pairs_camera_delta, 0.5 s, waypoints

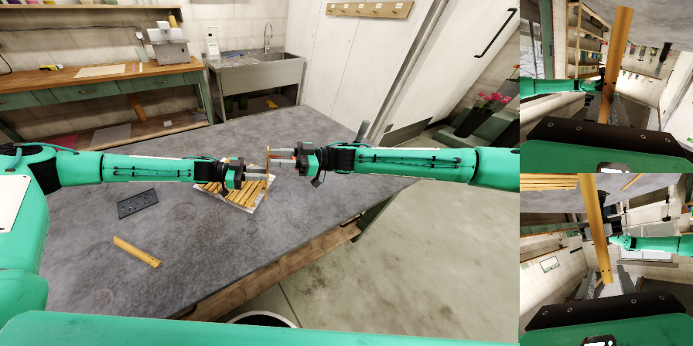R 43 -48 527, -100 -4 3, -5 69 -72, 40. L 15 2 579, 100 4 -3, 5 -69 72, 21. Base. Camera 605, 0 -72 -69

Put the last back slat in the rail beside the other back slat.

R: position x=-9 y=+1 z=+3 | L: position x=+0 y=+0 z=+0 grip=-20 | base forward=+0 left=+0 turn_left=+0.0
